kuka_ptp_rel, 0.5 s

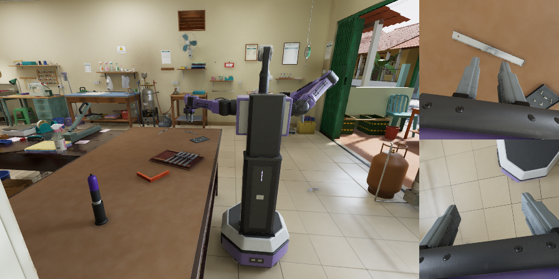R joints 155 44 12 112 -13 -100 55, 372 -330 176, -43 0 -90, 0 100 0, 94. L joints 97 64 75 52 67 101 -61, 549 594 119, 3 -1 -100, -29 -96 0, 30. Torso joints 681. Base. Camera -1319 204 581, 94 10 -33, 10 -99 0

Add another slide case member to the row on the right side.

L: PTP_REL {A1 -5.90, A2 1.50, A3 2.78, A4 1.79, A5 1.13, A6 -11.15, A7 43.05}
